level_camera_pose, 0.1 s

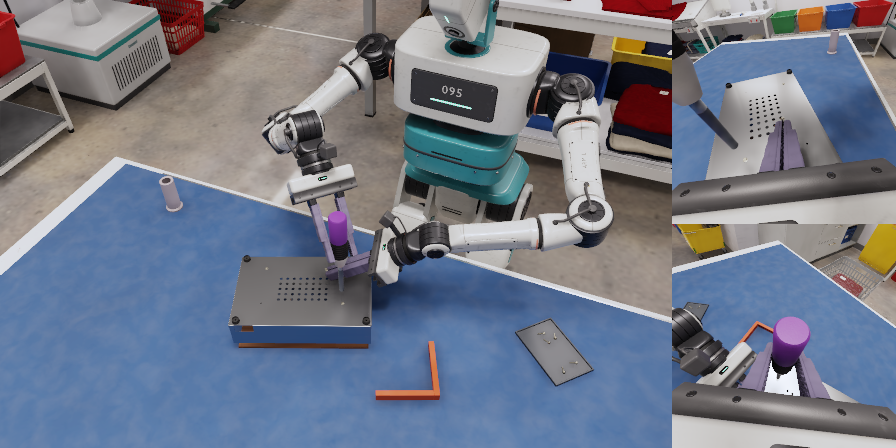R -29 846 782, 24 71 -66, -94 0 -34, 36. L -54 999 865, -83 53 15, 18 -1 98, 2. Base. Camera 1111, -3 70 72, 100 5 0
R493711446524571434406500466036 L486750466417553515518499598002 B500500500

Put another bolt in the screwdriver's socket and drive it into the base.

R493710446524571434406500466000 L493745464415550516518498598000
